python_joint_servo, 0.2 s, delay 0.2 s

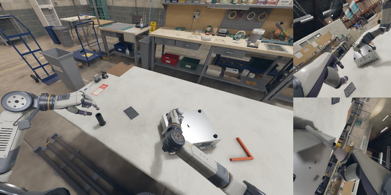R joints 21 24 -58 117 -38 -81 -6, 532 -131 948, 61 -70 -36, 76 65 0, 0, tips 16 40 123, 17 48 125, 6 42 76, -10 39 73, -22 37 71. L joints -8 46 33 123 107 -79 -42, 399 299 1087, 25 -43 -87, -43 75 -50, 16, tips 14 -25 124, 16 -68 126, 7 -43 74, -10 -40 66, -22 -39 59. Torso joints 752. Base. Camera 131 13 1468, 71 11 -70, 15 -99 0
right.servo_j([0.374, 0.412, -1.005, 2.036, -0.657, -1.413, -0.113])
right.gripper.move(0.000)
right.move_thumb(0.016, 0.040, 0.123)
right.move_index(0.017, 0.048, 0.125)
right.move_middle(0.006, 0.042, 0.076)
right.move_ring(-0.010, 0.039, 0.073)
right.move_little(-0.022, 0.037, 0.071)
left.servo_j([-0.147, 0.799, 0.572, 2.141, 1.872, -1.375, -0.736])
left.gripper.move(0.016)
left.move_thumb(0.014, -0.025, 0.124)
left.move_index(0.016, -0.068, 0.126)
left.move_middle(0.007, -0.043, 0.074)
left.move_ring(-0.010, -0.040, 0.066)
left.move_little(-0.022, -0.039, 0.059)
torso.move(0.752)
base.move(0.000, 0.000, 0.000)

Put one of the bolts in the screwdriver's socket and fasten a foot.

right.servo_j([0.376, 0.383, -1.022, 2.025, -0.679, -1.430, -0.128])
right.move_thumb(0.024, 0.071, 0.108)
right.move_index(0.024, 0.017, 0.105)
right.move_middle(0.006, 0.042, 0.072)
right.move_ring(-0.010, 0.040, 0.066)
right.move_little(-0.021, 0.039, 0.060)
left.servo_j([-0.149, 0.798, 0.575, 2.141, 1.873, -1.376, -0.738])
left.move_thumb(0.015, -0.025, 0.124)
left.move_index(0.015, -0.068, 0.126)
